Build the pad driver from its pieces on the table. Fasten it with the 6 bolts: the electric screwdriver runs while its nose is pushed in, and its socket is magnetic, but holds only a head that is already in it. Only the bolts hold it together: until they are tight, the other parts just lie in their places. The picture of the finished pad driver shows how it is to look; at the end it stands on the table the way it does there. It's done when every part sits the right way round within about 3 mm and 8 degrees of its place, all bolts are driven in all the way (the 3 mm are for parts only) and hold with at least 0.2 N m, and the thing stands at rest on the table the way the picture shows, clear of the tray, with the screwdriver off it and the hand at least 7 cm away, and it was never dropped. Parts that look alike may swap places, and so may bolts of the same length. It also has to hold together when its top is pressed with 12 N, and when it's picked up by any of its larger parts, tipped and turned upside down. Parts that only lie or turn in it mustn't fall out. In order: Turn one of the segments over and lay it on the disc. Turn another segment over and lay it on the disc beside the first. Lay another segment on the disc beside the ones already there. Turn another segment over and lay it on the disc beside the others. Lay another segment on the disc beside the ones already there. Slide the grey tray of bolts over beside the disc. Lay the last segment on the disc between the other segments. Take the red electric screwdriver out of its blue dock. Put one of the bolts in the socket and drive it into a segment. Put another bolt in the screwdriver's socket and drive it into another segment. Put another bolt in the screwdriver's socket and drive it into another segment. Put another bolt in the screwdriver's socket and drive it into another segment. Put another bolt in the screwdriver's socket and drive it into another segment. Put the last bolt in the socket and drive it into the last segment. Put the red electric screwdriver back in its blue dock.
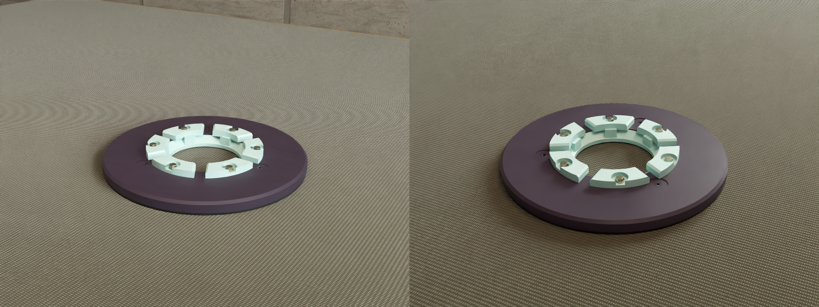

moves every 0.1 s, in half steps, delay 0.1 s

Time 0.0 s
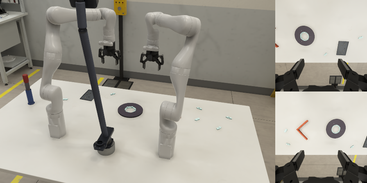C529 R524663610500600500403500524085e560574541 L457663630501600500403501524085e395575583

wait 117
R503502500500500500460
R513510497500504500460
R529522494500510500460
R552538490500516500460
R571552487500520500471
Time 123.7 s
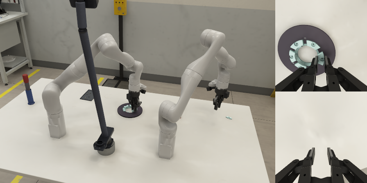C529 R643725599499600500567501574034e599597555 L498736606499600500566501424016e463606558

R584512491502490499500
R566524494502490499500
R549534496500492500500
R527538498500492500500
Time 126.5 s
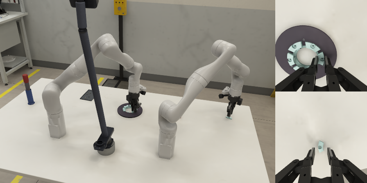C529 R660736598500600500559500581034e613609556 L498738607500600501564500423016e463606559

L497502497
L497500497
hold
L498502501
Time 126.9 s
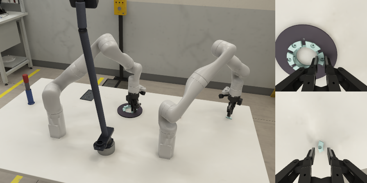C529 R660737598500600500559500581034e613609556 L497739606500600501564500423016e463606559

L500502503
L501502504
L500502506
L500502506500500500500
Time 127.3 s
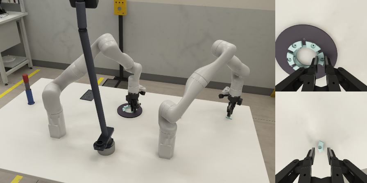C529 R660737598500600500559500581034e613609556 L497739606500600500564500423016e463606559

hold
hold
hold
hold
hold
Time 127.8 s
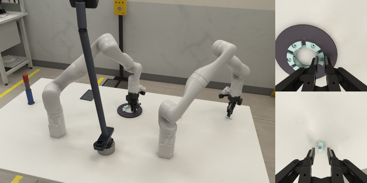C529 R660737598500600500559500581034e613609556 L497739607500600499564500423016e463606560

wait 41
L501502504502500499515
L501502504502500499510
hold
hold
L500500500
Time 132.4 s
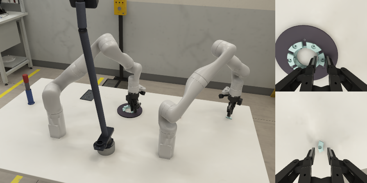C529 R660737598500600500559500581034e613609556 L497739607500600500564500423027e463606560

hold
L500492500500502500500
L500474500500504500500
L497454503500508500540
L486438509500514500540e471466493
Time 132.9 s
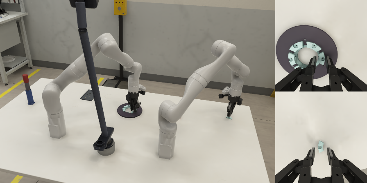C529 R660737598500600500559500581034e613609556 L497737607500600500563500422026e462605560

L469442519500518500540
L447458534500520500540
L428480545500520503525
L417496554500520500500
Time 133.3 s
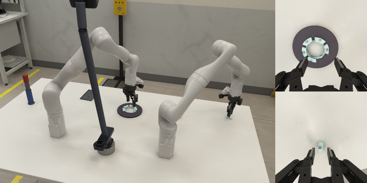C529 R660737598500600500559500581034e613609556 L491726611501600500553500415080e454597561

L411502559500520500500
L407504563500520500500e466484552
L408502559500520500500
L403504559501520502500
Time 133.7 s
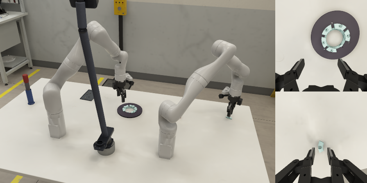C529 R660737598500600500559500581034e613609556 L473725623501600500539500408085e446592571

L406502559500520500500
L407502558500520500500
L407504560500518500500
L407506558500520500500e461500554
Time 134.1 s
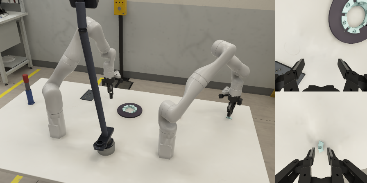C529 R660737598500600500558500581034e613609556 L452726636500600500524500403085e437590583

L406506559500520500500
L406506556500520500500
L406504559500518500500
L406504559501518502500
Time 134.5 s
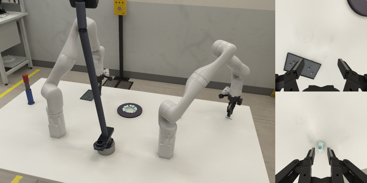C529 R660737598500600500558500581034e613609556 L432727648501600500509500400085e427590595

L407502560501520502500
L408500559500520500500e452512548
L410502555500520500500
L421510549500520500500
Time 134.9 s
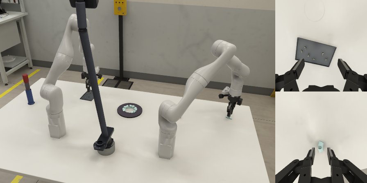C529 R660737598500600500558500581034e613609556 L412728661500600501495501400085e416591606

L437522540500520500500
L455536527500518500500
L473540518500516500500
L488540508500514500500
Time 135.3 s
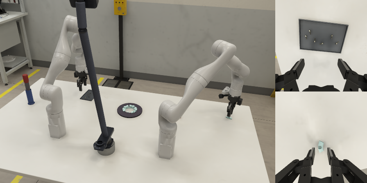C529 R660737598500600500559500581034e613609556 L398732669500600500480500402085e407595616

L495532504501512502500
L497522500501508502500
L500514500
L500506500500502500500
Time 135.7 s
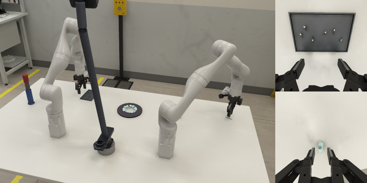C529 R660737598500600500558500581034e613609556 L396739670500600500471500404085e405599621

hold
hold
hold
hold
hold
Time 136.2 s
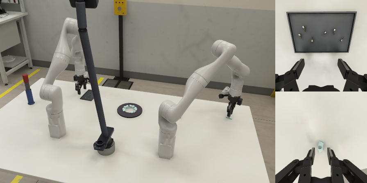C529 R660737598500600500559500581034e613609556 L396740670500600500470500404085e405600621

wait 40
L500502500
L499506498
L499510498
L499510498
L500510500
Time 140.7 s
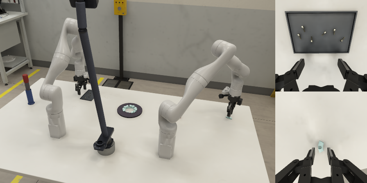C529 R660737598500600500559500581034e613609556 L396741670500600500470500404085e405600622

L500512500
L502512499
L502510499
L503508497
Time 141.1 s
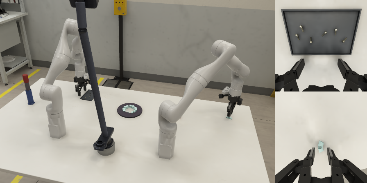C529 R660737598500600500559500581034e613609556 L396743670500600500471500404085e405601623

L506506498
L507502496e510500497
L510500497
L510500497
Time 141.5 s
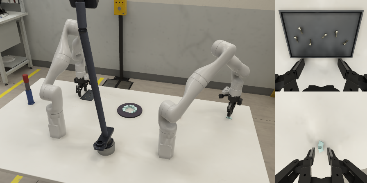C529 R660737598500600500559500581034e613609556 L397745670500600500470500404085e406602623

L512500495
L515500496
L515500496500500497500
hold
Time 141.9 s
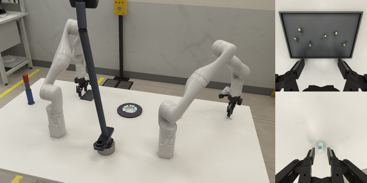C529 R660737598500600500559500581034e613609556 L398744669499600501471500404085e407602623

L497502500500500500500
hold
hold
hold
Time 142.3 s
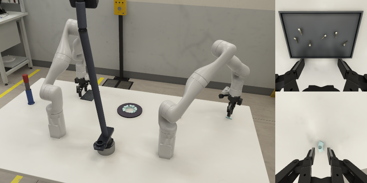C529 R660737598500600500559500581034e613609556 L398745669500600501471501404085e407602623

L500498500
hold
hold
hold
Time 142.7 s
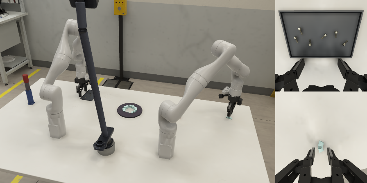C529 R660737598500600500558500581034e613609556 L398744669500600501471501404085e407602623

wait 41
L503502500
L507502499499498498500
L512502498
L513500497500498500500
L517500496
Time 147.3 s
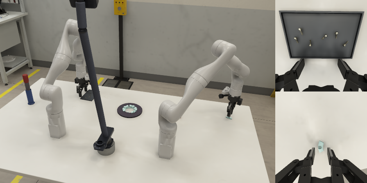C529 R660737598500600500559500581034e613609556 L398745669500600500472500404085e407602623

L522502495
L525502495500498497500
L526502494500498497500
L526502494500498500500
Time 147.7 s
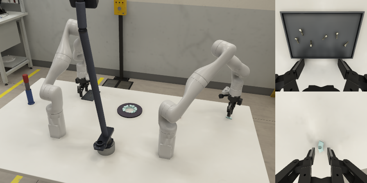C529 R660737598500600500559500581034e613609556 L400745669500600501473501404085e408602622

L523502493498498501500
L523502493
hold
L515502496500500497500
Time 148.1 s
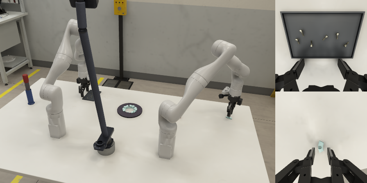C529 R660737598500600500558500581034e613609556 L402744669499600501474500403085e410602622

hold
hold
hold
hold
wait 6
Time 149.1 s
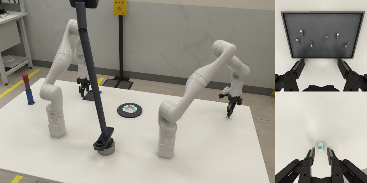C529 R660737598500600500559500581034e613609556 L403744669500600501474501403085e410602622

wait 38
L510504497
L513504494
L518506493499498498500
L523506491499494498500
L529506488499492498500
L537506485500490500500
